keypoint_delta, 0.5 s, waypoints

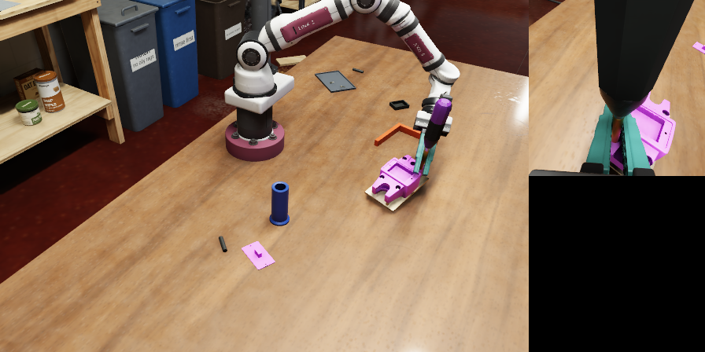R 376 676 910, -27 67 -69, -95 -7 31, 10. Camera 1528, 0 61 79, 100 0 0

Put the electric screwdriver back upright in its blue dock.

R502510506489493497507494492
